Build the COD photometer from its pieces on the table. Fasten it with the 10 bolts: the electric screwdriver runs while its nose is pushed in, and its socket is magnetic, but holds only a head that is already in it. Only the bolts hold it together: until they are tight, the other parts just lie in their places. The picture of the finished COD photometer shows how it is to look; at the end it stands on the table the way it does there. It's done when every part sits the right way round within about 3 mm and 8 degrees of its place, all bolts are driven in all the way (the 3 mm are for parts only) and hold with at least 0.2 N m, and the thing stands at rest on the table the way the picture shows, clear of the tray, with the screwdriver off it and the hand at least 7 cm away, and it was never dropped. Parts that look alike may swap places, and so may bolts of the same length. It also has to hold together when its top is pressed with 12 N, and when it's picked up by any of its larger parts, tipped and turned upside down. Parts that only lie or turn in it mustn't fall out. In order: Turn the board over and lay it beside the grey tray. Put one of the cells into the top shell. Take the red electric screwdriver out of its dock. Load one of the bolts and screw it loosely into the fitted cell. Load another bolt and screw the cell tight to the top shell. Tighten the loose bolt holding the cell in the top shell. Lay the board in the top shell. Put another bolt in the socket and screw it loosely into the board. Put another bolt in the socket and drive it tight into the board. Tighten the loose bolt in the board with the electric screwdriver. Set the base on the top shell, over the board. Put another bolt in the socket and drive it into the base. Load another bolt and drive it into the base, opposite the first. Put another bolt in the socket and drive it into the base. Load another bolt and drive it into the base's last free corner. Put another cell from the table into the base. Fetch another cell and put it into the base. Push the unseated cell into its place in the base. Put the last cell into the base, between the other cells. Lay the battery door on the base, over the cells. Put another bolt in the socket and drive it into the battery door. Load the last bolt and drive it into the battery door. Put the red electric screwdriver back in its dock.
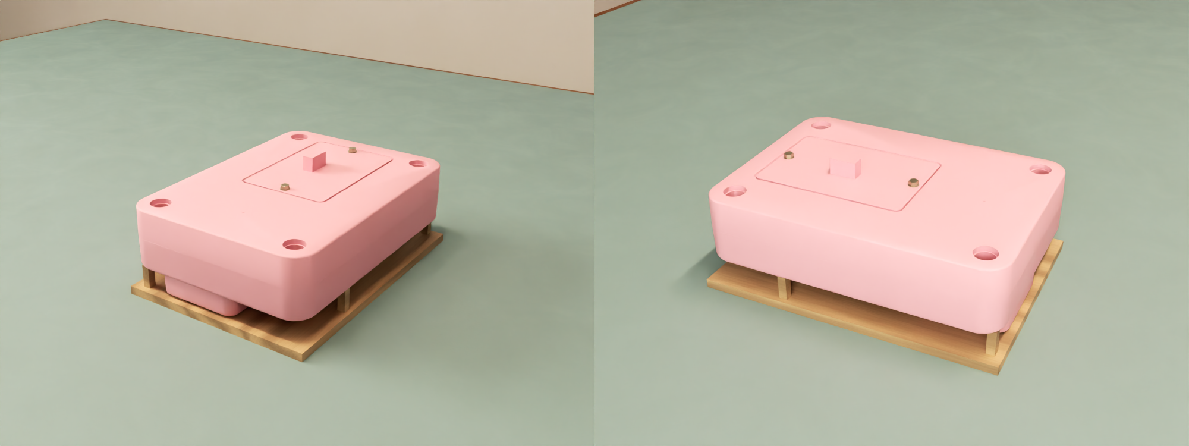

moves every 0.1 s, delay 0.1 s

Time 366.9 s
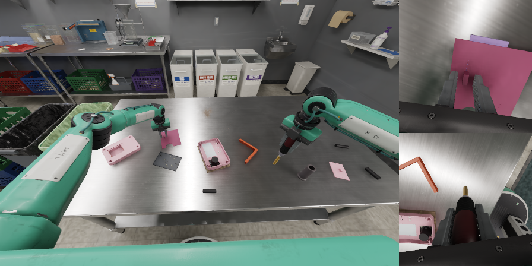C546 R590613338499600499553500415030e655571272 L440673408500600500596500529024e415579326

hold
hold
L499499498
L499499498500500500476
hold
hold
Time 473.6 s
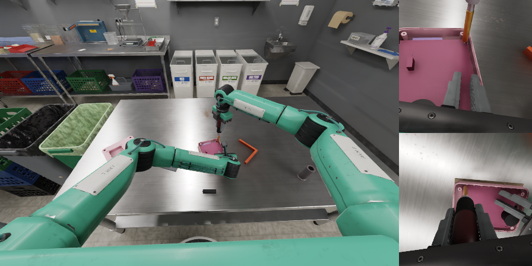C546 R530637392500600500553500415030e597580327 L532666371497559581600501503014e447602321

R502499498
R502500499
R502500501
R500500502 L499499499
R499500502
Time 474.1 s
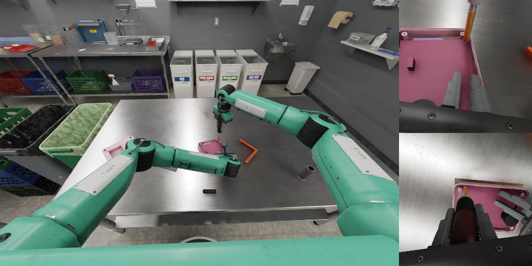C546 R530637392498600499553500415030e597580327 L532666371497559581600501503014e447602321

R498500501
R498500499
R499500498
R500500498
hold
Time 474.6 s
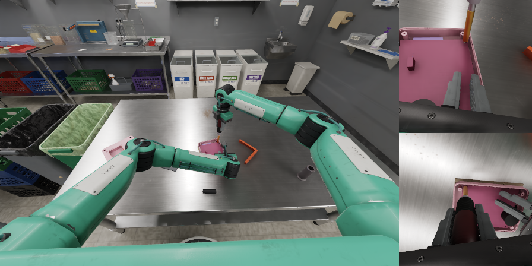C546 R530637392499600499553500415030e597580327 L532666371497559581600501503014e447602321

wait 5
R500501499
R500504500
hold
R500503500
hold
